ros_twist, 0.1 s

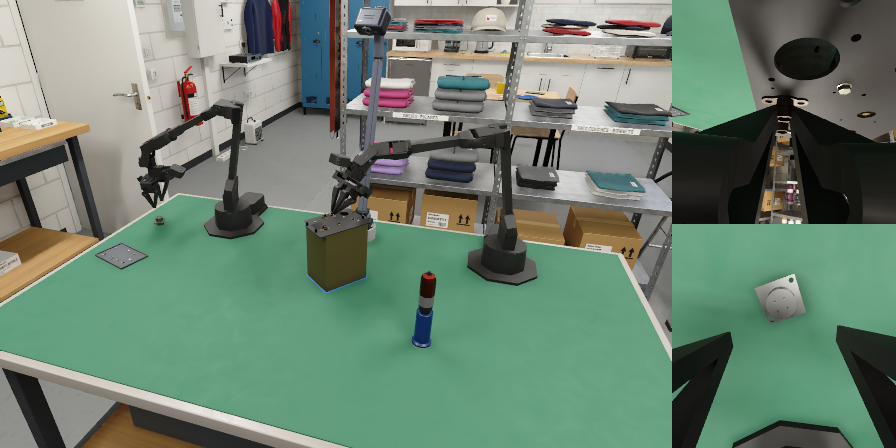R 129 -730 851, -1 -1 -100, -97 -25 1, 62. L 235 -28 965, 52 -44 -73, 64 77 -1, 7. Camera 1341 318 1507, -85 -26 -45, -29 96 0

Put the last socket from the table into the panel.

right_twist: {linear: {x: 0.000, y: 0.000, z: 0.000}, angular: {x: 0.00, y: 0.00, z: 0.00}}
right_gripper: {position: 0.062}
left_twist: {linear: {x: 0.000, y: 0.000, z: 0.000}, angular: {x: 0.00, y: 0.00, z: 0.00}}
left_gripper: {position: 0.022}
